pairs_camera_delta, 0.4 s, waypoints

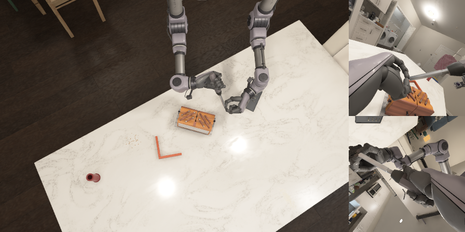R 231 -122 1077, 72 48 -51, 67 -66 33, 0, tips 64 97 78, 20 32 76, 5 29 63, -10 28 59, -27 39 71. L 256 -45 1218, -95 17 25, -5 -91 41, 0, tips 16 -41 108, 21 -52 109, 5 -44 67, -12 -41 60, -27 -39 54. Base. Camera 1358, 0 -29 -96

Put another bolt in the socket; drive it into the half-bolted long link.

R: position x=+0 y=+0 z=+0 rotation rx=+0.0 ry=-0.1 rz=+0.0 thumb thumb_x=+1 thumb_y=-1 thumb_z=+2 index index_x=+0 index_y=+0 index_z=-5 middle middle_x=+0 middle_y=+2 middle_z=-4 ring ring_x=+0 ring_y=+1 ring_z=-3 little little_x=+0 little_y=+0 little_z=-2 | L: position x=+1 y=+2 z=+1 thumb thumb_x=+1 thumb_y=-2 thumb_z=+0 index index_x=+0 index_y=+3 index_z=-2 middle middle_x=+0 middle_y=+0 middle_z=-2 ring ring_x=+0 ring_y=-1 ring_z=-1 little little_x=+0 little_y=+0 little_z=-1
